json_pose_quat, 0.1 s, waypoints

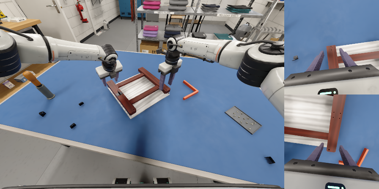R 617 -152 76, 0 0 -100, 59 -81 0, 68. L 656 205 76, 34 25 -91, 59 -81 0, 68. Base. Camera 148 0 523, 66 0 -75, -1 -100 0
{"right": {"position": [0.617, -0.152, 0.076], "rotation": [0.000, -0.951, -0.310, 0.001], "gripper": 0.068}, "left": {"position": [0.656, 0.205, 0.076], "rotation": [0.066, -0.928, -0.303, -0.207], "gripper": 0.068}, "base": [0.000, 0.000, 0.000]}

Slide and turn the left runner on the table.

{"right": {"position": [0.618, -0.152, 0.056], "rotation": [0.000, -0.951, -0.308, -0.001], "gripper": 0.069}, "left": {"position": [0.655, 0.205, 0.055], "rotation": [0.066, -0.929, -0.305, -0.202]}, "base": [0.000, 0.000, 0.001]}
